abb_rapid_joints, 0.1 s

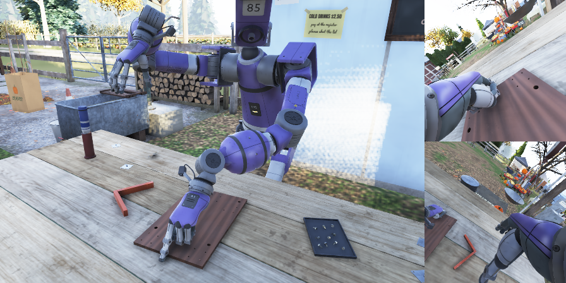R joints 128 38 -65 96 -113 97 -128, 587 -137 342, 0 0 -100, 100 0 0, 96, tips 15 -12 123, 21 106 124, 4 106 125, -13 107 122. L joints 93 20 -67 52 24 -49 55, 750 169 -2, 18 3 -98, -97 -17 -18, 0, tips 33 -78 94, 28 -109 123, 5 -40 64, -10 -38 59. Torso joints 353. Base. Camera 1187 572 498, -77 -54 -35, -57 82 0
T_ROB_R: MoveAbsJ [128.3,37.6,-65.2,96.3,-113.2,97.1,-128.0], vmax, fine, tool0;
T_ROB_R: g_MoveTo 96.0;
T_ROB_R: Set_thumb [15.0,-11.9,123.1];
T_ROB_R: Set_index [21.1,105.6,124.2];
T_ROB_R: Set_middle [3.9,106.2,125.3];
T_ROB_R: Set_ring [-12.5,106.7,121.6];
T_ROB_L: MoveAbsJ [93.2,20.0,-67.3,52.2,24.5,-48.8,54.8], vmax, fine, tool0;
T_ROB_L: g_MoveTo 0.0;
T_ROB_L: Set_thumb [32.7,-77.5,94.3];
T_ROB_L: Set_index [28.0,-108.9,122.9];
T_ROB_L: Set_middle [5.4,-40.4,63.8];
T_ROB_L: Set_ring [-10.1,-37.6,58.7];
Set_torso [353.0];
Set_base [0.0,0.0,0.0];

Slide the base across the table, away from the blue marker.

T_ROB_L: MoveAbsJ [93.2,19.9,-67.3,51.9,24.9,-48.9,54.4], vmax, fine, tool0;
T_ROB_L: Set_thumb [32.8,-77.6,94.2];
T_ROB_L: Set_index [29.7,-110.7,120.4];
T_ROB_L: Set_middle [5.5,-40.7,63.6];
T_ROB_L: Set_ring [-10.3,-38.0,59.3];
